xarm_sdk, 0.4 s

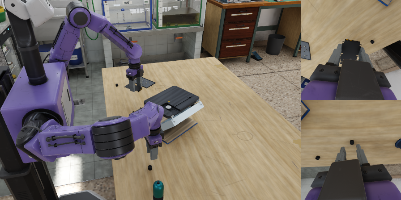R 443 -141 89, -1 0 -100, 14 -99 0, 34. L 454 316 157, 1 0 -100, -72 -70 0, 53. Base. Camera 292 -844 827, 17 82 -55, 98 -22 -1
right.set_servo_cartesian([443.2, -141.3, 89.2, -179.9, 0.5, 7.8])
right.set_gripper_position(307)
left.set_servo_cartesian([454.1, 315.5, 156.5, -179.7, -0.4, -45.9])
left.set_gripper_position(478)
base.move(0.0, 0.0, 0.0)

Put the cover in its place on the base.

right.set_servo_cartesian([443.4, -140.8, 64.4, -179.7, -0.1, 7.9])
left.set_servo_cartesian([492.9, 233.8, 232.1, -179.8, -0.3, -49.9])
left.set_gripper_position(425)
